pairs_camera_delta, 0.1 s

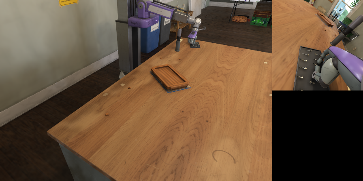R 588 -472 1855, 10 85 52, -63 46 -63, 0, tips 17 36 104, 19 60 104, 6 36 87, -9 31 78, -18 33 70. Base. Camera 698, -2 -82 -58

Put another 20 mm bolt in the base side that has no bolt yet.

position x=+0 y=+4 z=+3 rotation rx=-0.3 ry=+1.4 rz=+0.7 thumb thumb_x=+0 thumb_y=+0 thumb_z=+0 index index_x=+0 index_y=+0 index_z=+0 middle middle_x=+0 middle_y=+0 middle_z=+0 ring ring_x=+0 ring_y=+0 ring_z=+0 little little_x=+0 little_y=+0 little_z=+0
